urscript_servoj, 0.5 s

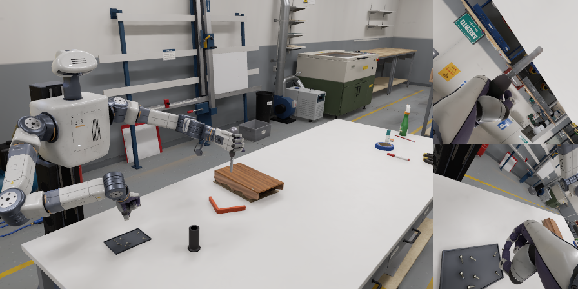R joints 51 41 -53 99 100 -86 -81, 470 -122 82, 13 13 -98, -58 81 4, 0, tips 18 41 105, 19 54 107, 7 44 65, -10 42 58, -22 41 53. L joints 67 48 -62 102 3 -69 -21, 709 338 297, 59 80 -11, -79 60 15, 0, tips 35 -64 103, 20 -38 67, 5 -36 68, -9 -30 65, -21 -29 65. Torso joints 631. Base. Camera 1391 -1005 815, -50 80 -33, 85 53 3
servoj([0.8881, 0.7170, -0.9169, 1.7310, 1.7384, -1.4925, -1.4087]) # right
rq_move(255) # right
set_thumb([0.018, 0.041, 0.105]) # right
set_index([0.019, 0.054, 0.107]) # right
set_middle([0.007, 0.044, 0.065]) # right
set_ring([-0.010, 0.042, 0.058]) # right
set_little([-0.022, 0.041, 0.053]) # right
servoj([1.1613, 0.8390, -1.0836, 1.7844, 0.0539, -1.2062, -0.3701]) # left
rq_move(255) # left
set_thumb([0.035, -0.064, 0.103]) # left
set_index([0.020, -0.038, 0.067]) # left
set_middle([0.005, -0.036, 0.068]) # left
set_ring([-0.009, -0.030, 0.065]) # left
set_little([-0.021, -0.029, 0.065]) # left
set_torso([0.631])
set_base([0.000, 0.000, 0.0000])

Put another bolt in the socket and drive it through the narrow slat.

servoj([0.8195, 0.8147, -0.7602, 1.8642, 1.7988, -1.3628, -1.6552]) # right
set_thumb([0.018, 0.043, 0.104]) # right
set_index([0.019, 0.052, 0.106]) # right
set_little([-0.021, 0.041, 0.052]) # right
servoj([1.2615, 0.7804, -1.0468, 1.9265, 0.2668, -1.2031, -0.4877]) # left
set_thumb([0.034, -0.066, 0.102]) # left
set_index([0.021, -0.045, 0.058]) # left
set_middle([0.005, -0.044, 0.060]) # left
set_ring([-0.011, -0.041, 0.054]) # left
set_little([-0.023, -0.040, 0.047]) # left
set_torso([0.634])
set_base([0.000, 0.000, 0.0001])
